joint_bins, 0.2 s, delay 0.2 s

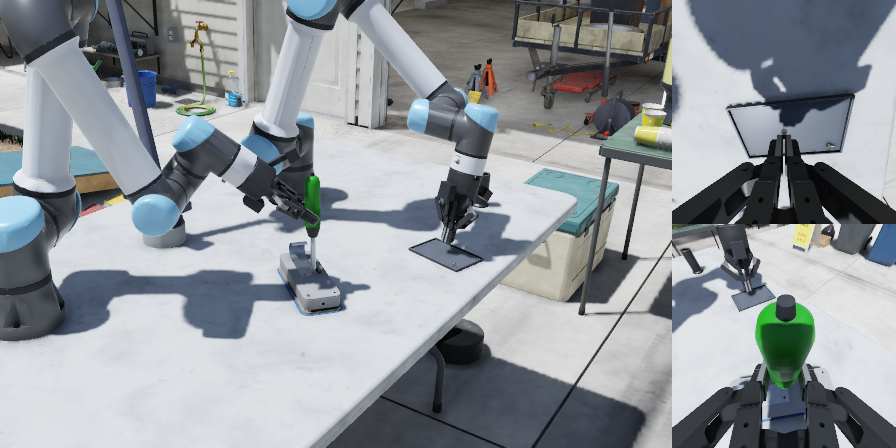R joints 31 11 139 202 80 -8, 413 4 174, 57 55 -61, 70 -72 1, 31. L joints -12 18 115 125 80 -124, 574 344 52, -10 -20 -97, 93 -37 -1, 2. Camera 1243 -1134 758, -51 76 -40, 83 56 2

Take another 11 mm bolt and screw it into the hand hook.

128 128 128 128 128 128 65 126 126 128 123 121 153 0
